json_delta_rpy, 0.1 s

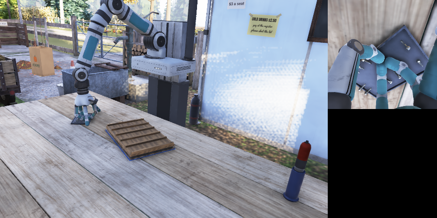R 550 -34 765, -4 11 -99, 65 -75 -10, 3, tips 0 -8 133, 113 -37 129, 8 9 133, -6 6 133, -113 -37 129. Base. Camera 1206 1059 1293, -72 -60 -34, -65 75 5

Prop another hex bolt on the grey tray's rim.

{"arm": {"position": {"x": -0.3, "y": 0.8, "z": 9.8}, "rotation": {"roll": -0.5, "pitch": -0.1, "yaw": 0.0}, "grip": 0.00, "thumb": {"thumb_x": 0.0, "thumb_y": 3.6, "thumb_z": -0.8}, "middle": {"middle_x": -2.4, "middle_y": -2.5, "middle_z": -1.0}, "ring": {"ring_x": -2.2, "ring_y": 3.6, "ring_z": -3.0}, "little": {"little_x": 1.1, "little_y": 0.0, "little_z": 1.1}}}
